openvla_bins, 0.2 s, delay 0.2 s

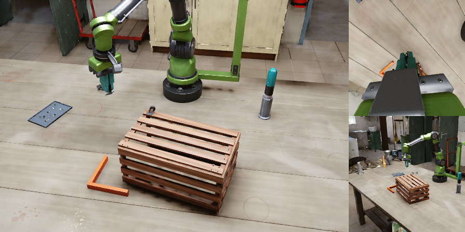R -225 -99 1125, -7 71 70, 72 -45 53, 9. Camera 805, -1 -79 -61

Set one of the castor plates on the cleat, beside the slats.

153 140 101 123 105 115 17
